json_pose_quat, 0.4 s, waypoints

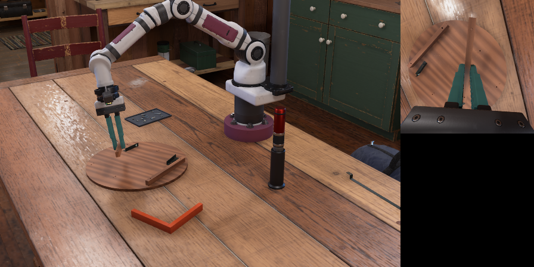R 489 39 852, -4 27 -96, 91 -38 -14, 10. Camera 964 1347 1509, -45 -79 -41, -86 50 -2
{"arm": {"position": [0.489, 0.039, 0.852], "rotation": [0.125, -0.830, -0.541, -0.060], "gripper": 0.010}}

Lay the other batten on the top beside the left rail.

{"arm": {"position": [0.484, -0.049, 0.829], "rotation": [0.030, -0.952, -0.305, -0.014], "gripper": 0.000}}
